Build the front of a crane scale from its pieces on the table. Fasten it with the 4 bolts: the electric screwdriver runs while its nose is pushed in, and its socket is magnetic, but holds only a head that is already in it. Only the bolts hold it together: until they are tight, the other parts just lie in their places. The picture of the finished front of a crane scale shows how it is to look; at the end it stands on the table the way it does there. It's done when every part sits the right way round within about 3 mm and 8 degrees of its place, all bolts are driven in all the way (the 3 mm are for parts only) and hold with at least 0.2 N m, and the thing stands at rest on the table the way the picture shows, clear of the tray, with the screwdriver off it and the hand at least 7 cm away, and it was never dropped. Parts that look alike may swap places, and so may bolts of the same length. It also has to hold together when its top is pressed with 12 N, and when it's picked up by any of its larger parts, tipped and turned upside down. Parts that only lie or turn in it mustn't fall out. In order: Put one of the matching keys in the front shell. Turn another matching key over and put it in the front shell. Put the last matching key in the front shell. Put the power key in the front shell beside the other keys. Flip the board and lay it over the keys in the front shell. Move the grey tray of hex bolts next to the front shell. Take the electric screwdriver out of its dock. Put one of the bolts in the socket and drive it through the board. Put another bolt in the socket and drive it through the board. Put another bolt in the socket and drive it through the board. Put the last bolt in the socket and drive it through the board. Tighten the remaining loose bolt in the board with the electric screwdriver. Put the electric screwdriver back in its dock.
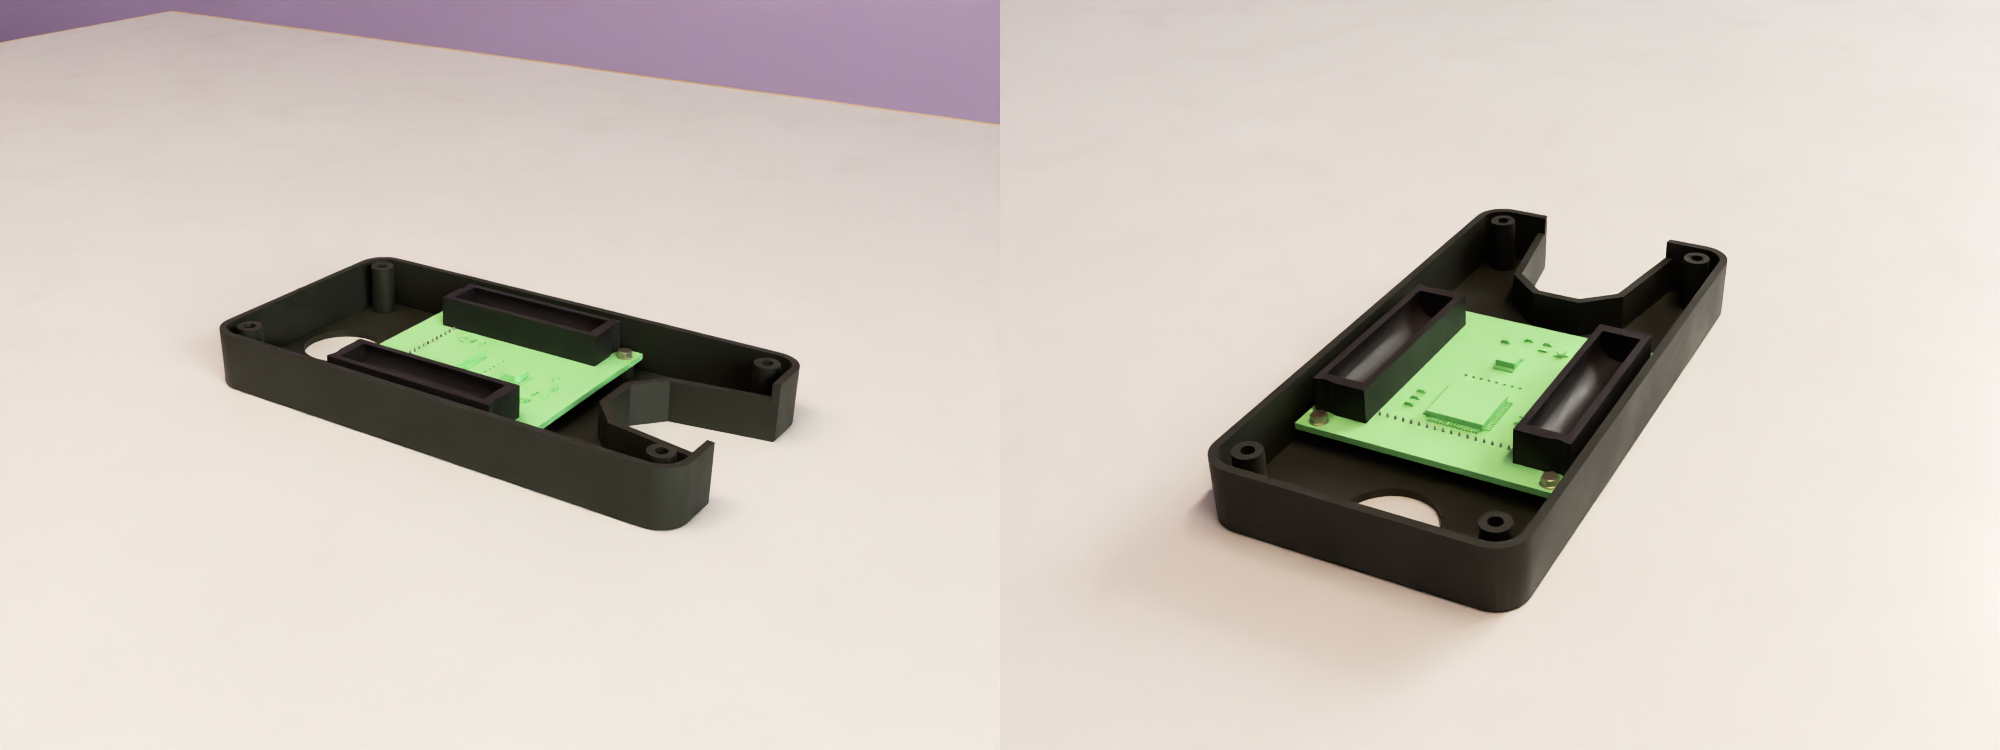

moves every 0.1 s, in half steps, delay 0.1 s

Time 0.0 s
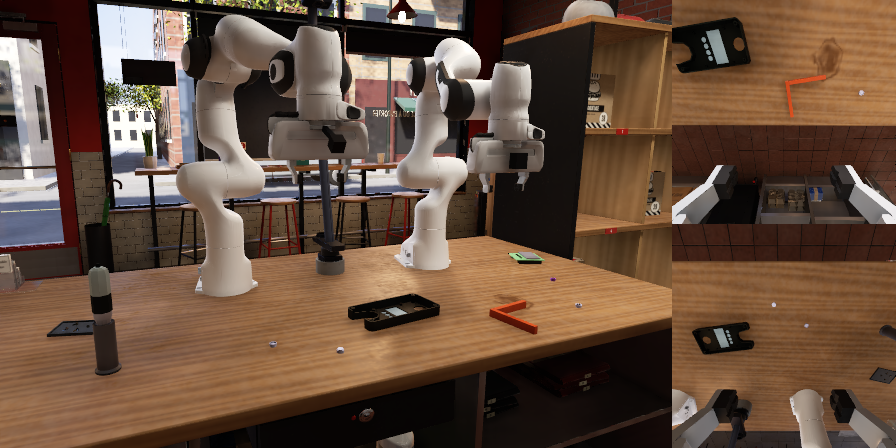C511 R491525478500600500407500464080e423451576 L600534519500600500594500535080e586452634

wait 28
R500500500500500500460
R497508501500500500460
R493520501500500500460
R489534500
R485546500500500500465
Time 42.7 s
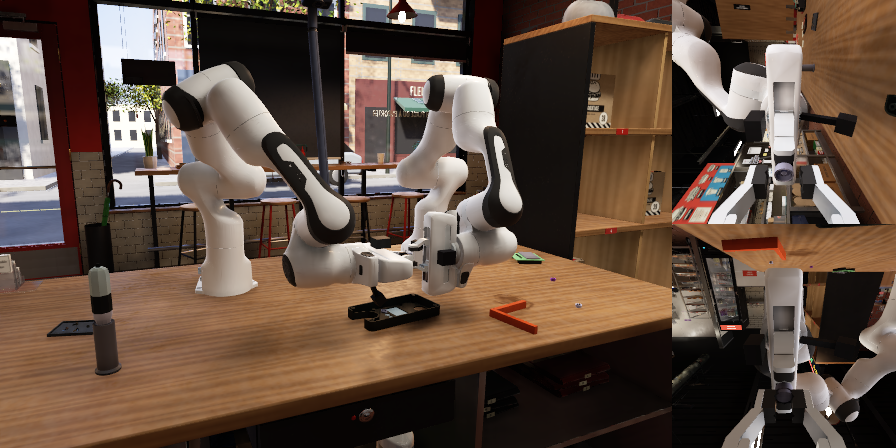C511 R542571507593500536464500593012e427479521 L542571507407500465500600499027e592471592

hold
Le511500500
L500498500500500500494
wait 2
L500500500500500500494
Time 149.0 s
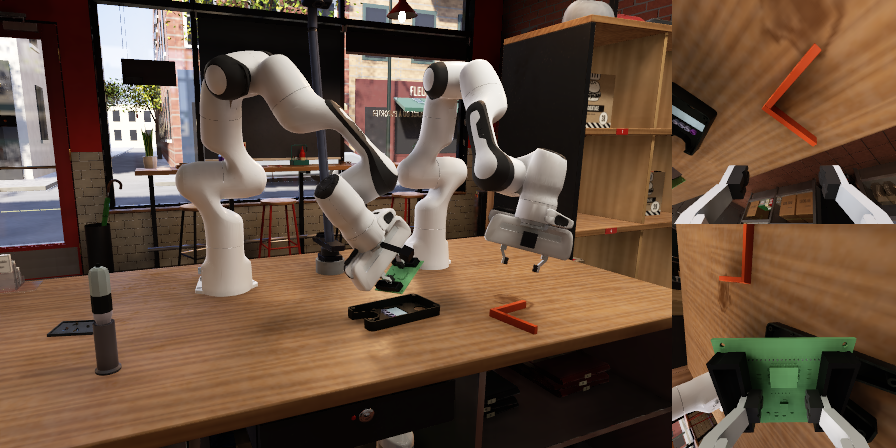C511 R537585518557579522443557441036e443463546 L617583523481598493590515460061e595459612

R505518519453442519500 L534504506507516473500
R505516519456440520500 L526504505507512479500
R505518519460438522500 L515502504506506487500
R505518519465436522500 L508500501502502494500
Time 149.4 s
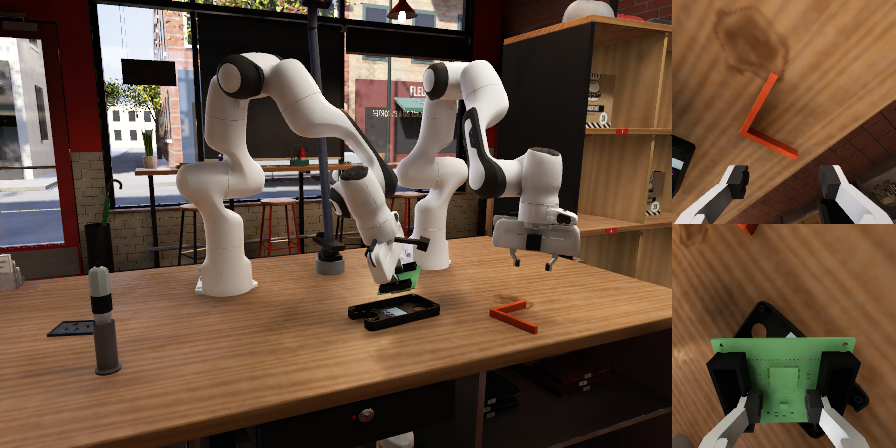C511 R539589522537592514472525407036e449463551 L624584524498600500587501451061e595459611

R504518521470434524500
R502518520473432528500
R503518519476436527500
R502522516483442523500
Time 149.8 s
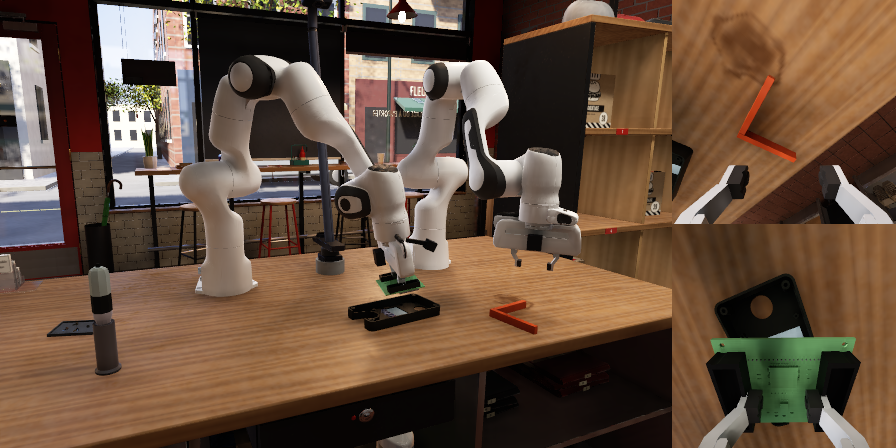C511 R540593526514599505519502402036e454464556 L625584524500600500587501451061e595459611

R501526513490456519500
R499534508493472512500
R500534504495486507500
R499528502
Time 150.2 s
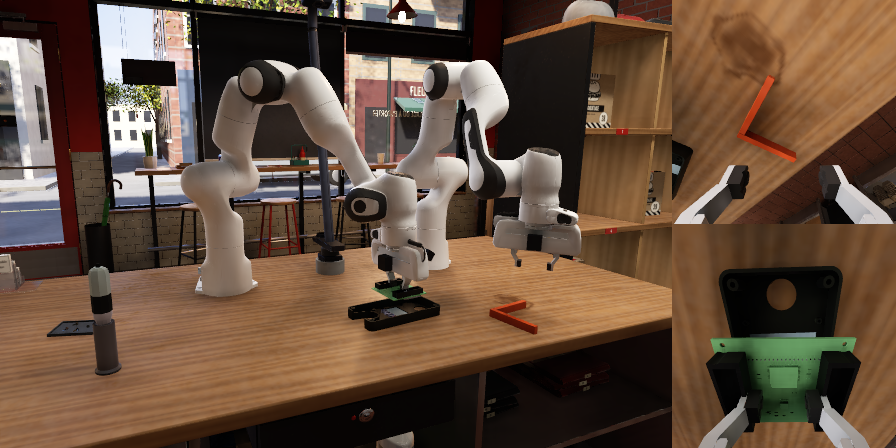C511 R540599528501600499546499411036e460467557 L625584524500600500587500451061e595459611

R502520501500500500500
R498516499
R500508500
R500502500
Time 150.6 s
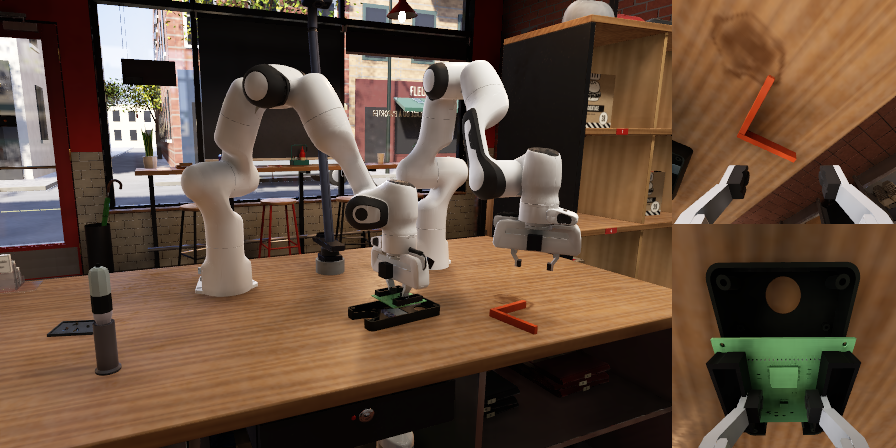C511 R540603529500600499547499412036e463470555 L625584524500600500587500451061e595459611

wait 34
R500500500
R500506500
R498512499
R498520499
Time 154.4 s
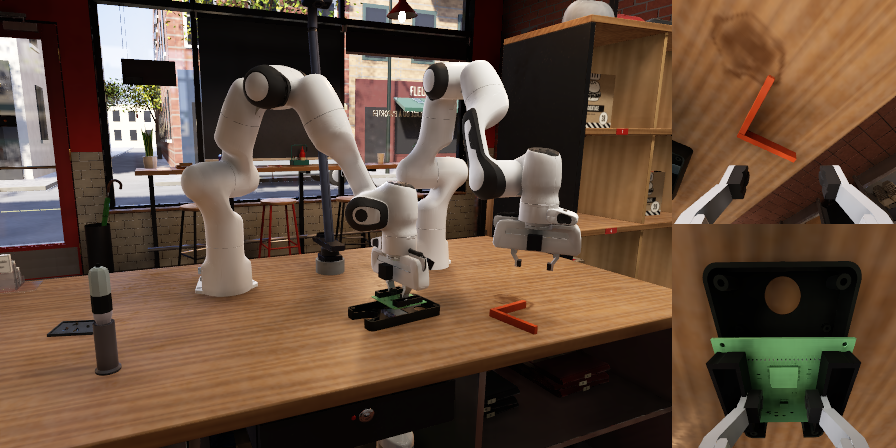C511 R540604529500600499547499412036e463471555 L625584524500600500587501451061e595459611

R500524500
R500524500
R500518500
R501512498
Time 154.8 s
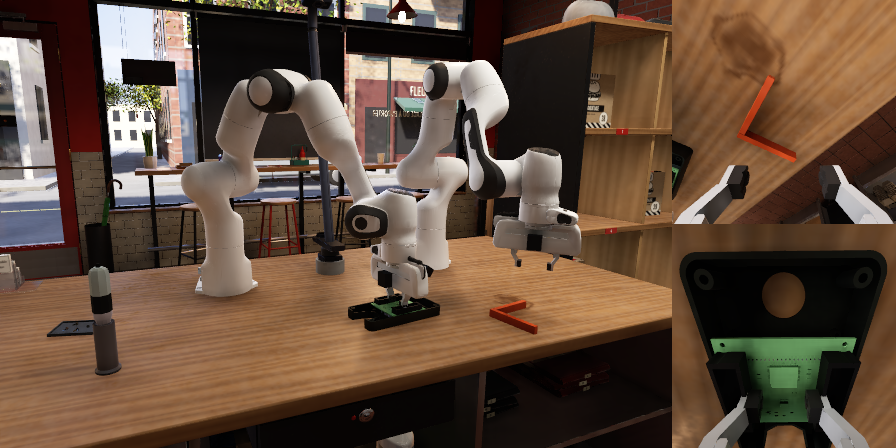C511 R540609528500600499547499412036e466473553 L624584524500600500587500451061e595459611

R500510500
R500508500
R500504500
R500502500
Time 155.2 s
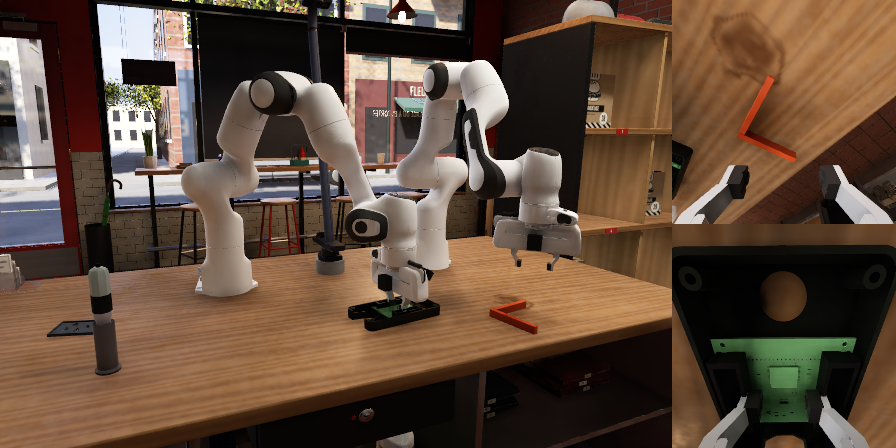C511 R540611528500600499547499412036e467475553 L625584524500600500587501451061e595459611

R500504500
hold
R500502500
hold
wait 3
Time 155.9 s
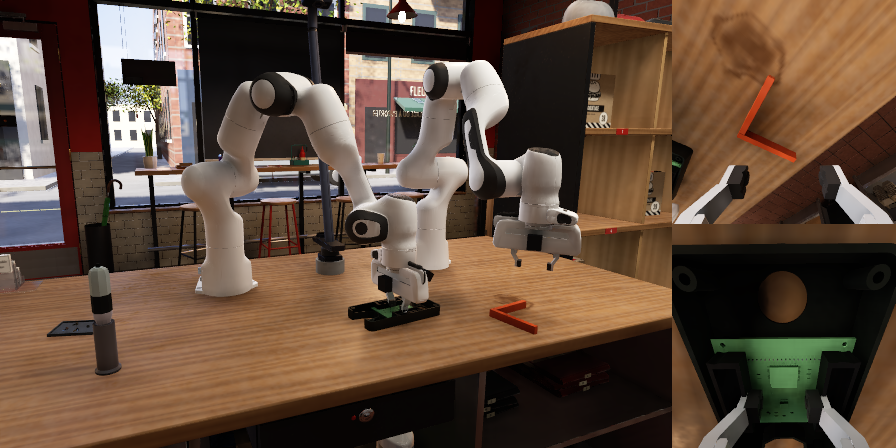C511 R540612528500600499547499412036e468475553 L625584524500600500587501451061e595459611

Re492502483
hold
hold
hold
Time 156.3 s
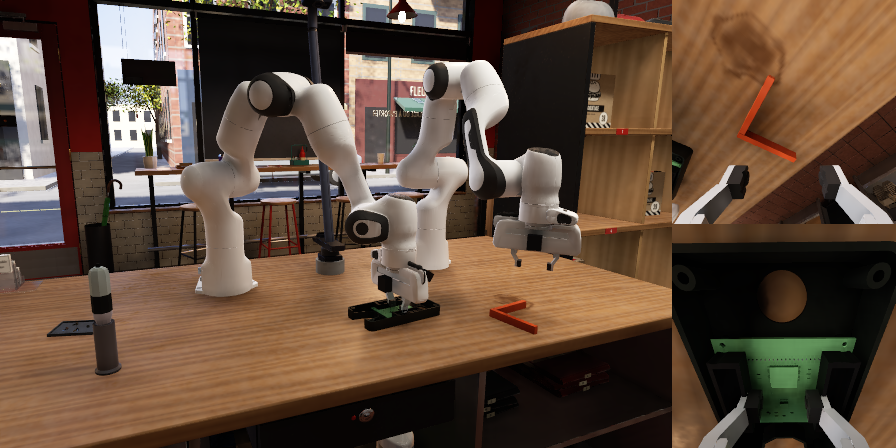C511 R540612529500600499547499412036e467475551 L625584524500600500587500451061e595459611

hold
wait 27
R500500500500500500490
hold
hold
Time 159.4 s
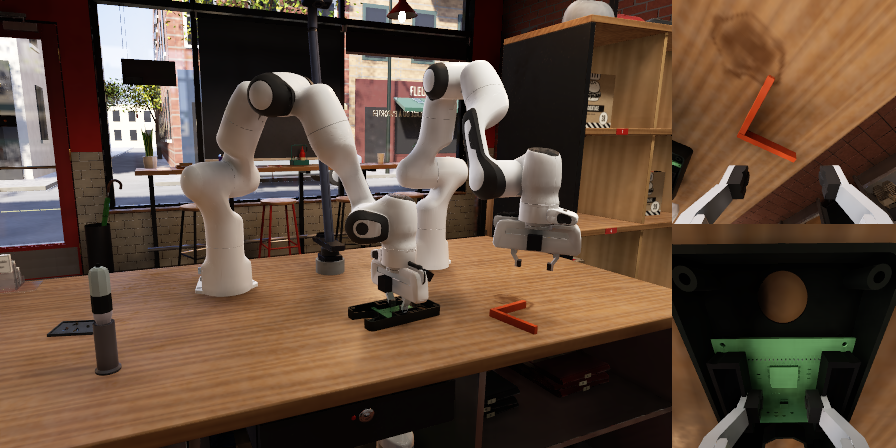C511 R540612528500600499547499412034e467475551 L625584524500600500587501451061e595459611

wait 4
R500500500500500500504
hold
hold
R500500500500500500497
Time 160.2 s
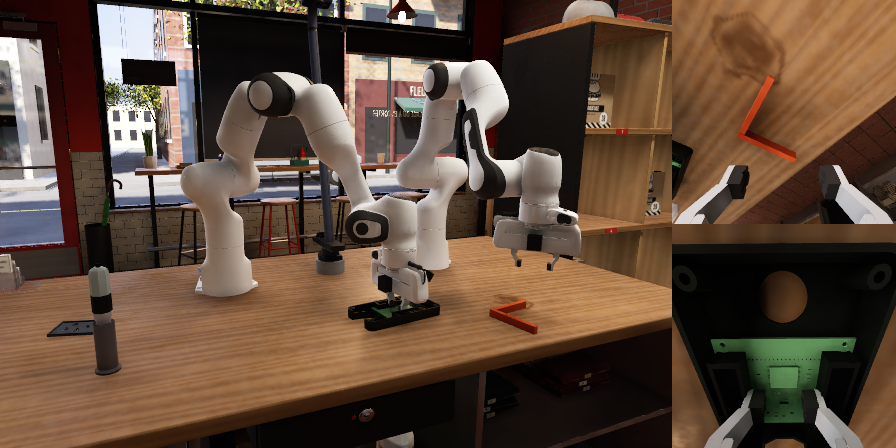C511 R540612528500600499547499412030e467475551 L625584524500600500587501451061e595459611

hold
hold
hold
hold
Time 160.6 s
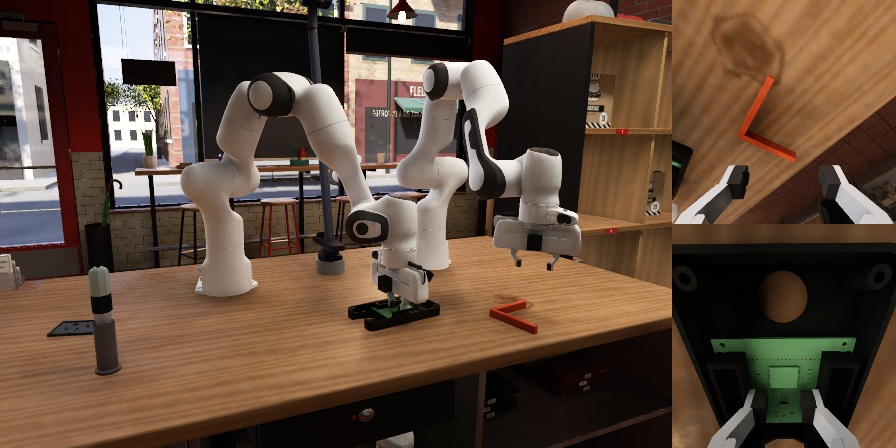C511 R540612528500600499547499412027e467475551 L625584524500600500587501451061e595459611

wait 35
R500496500
R500486500
R500472500
R498454499
R488442497500500500517
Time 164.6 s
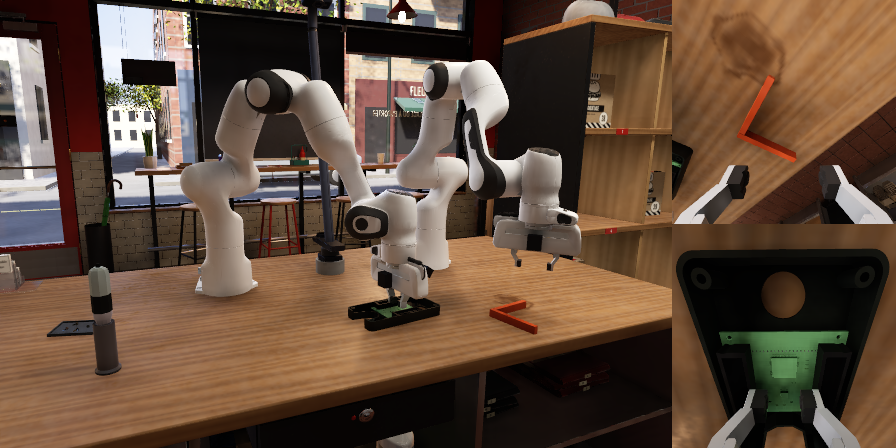C511 R540608528500600499547499412027e465474551 L625584524500600500587501451061e595459611

R462438492500502500500
R432448486502504501500
R408470480502506501500
R397492476502506501500
